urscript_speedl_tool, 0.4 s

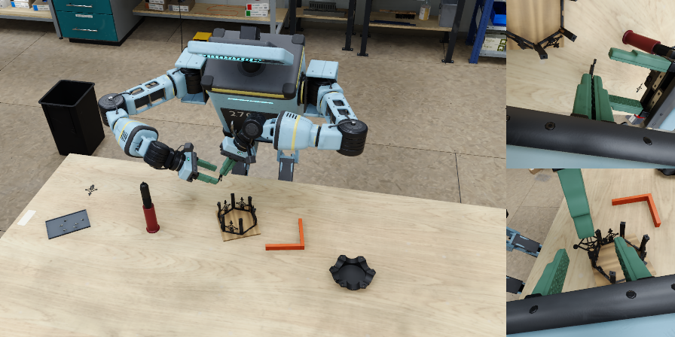R -168 1141 1361, 85 52 10, 12 0 -99, 60. L -131 1133 1367, -52 85 -6, -84 -52 -11, 2. Base. Camera 2098, -2 64 77, 100 3 0

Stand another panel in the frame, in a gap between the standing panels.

speedl(in_tool([-0.064, -0.058, -0.155, 0.04, -0.26, -0.36]), a=5) # right
rq_move(111) # right
speedl(in_tool([0.020, -0.002, 0.023, 0.21, 0.00, -0.03]), a=5) # left
rq_move(254) # left
set_base([0.000, 0.000, 0.000])
